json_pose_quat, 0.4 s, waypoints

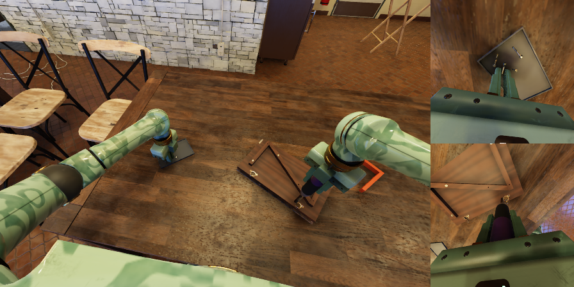R 385 -225 932, -1 1 -100, -71 -70 0, 33. L 494 261 775, 0 0 -100, 98 -17 0, 7. Base. Camera 129 13 1394, 60 10 -79, 16 -99 0
{"right": {"position": [0.385, -0.225, 0.932], "rotation": [0.003, -0.923, 0.384, 0.004], "gripper": 0.033}, "left": {"position": [0.494, 0.261, 0.775], "rotation": [0.001, 0.766, 0.642, 0.000], "gripper": 0.007}, "base": [0.000, 0.000, 0.000]}

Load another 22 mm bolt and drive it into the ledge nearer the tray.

{"right": {"position": [0.385, -0.225, 0.927], "rotation": [0.002, -0.923, 0.385, 0.003], "gripper": 0.022}, "left": {"gripper": 0.002}}
